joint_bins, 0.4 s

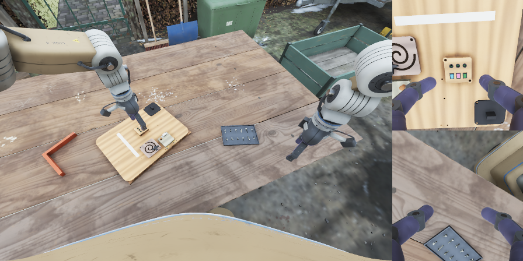R joints 108 47 -125 118 -64 -1 17, 335 -325 116, 0 0 -100, -77 64 0, 61, tips 0 -39 146, 0 39 147. L joints 95 15 -123 68 -61 14 10, 472 230 74, 0 0 -100, 71 71 0, 55, tips 0 36 146, 0 -35 146. Torso joints 509. Base. Head 0 57. Camera 91 -1 605, 54 0 -84, 0 -100 0

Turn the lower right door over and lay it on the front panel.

128 128 128 128 128 128 128 124 128 128 128 128 128 128 128 129 128 128 128 128 128 115 128 128 128 128 127 128 128 128 128 128 128 128
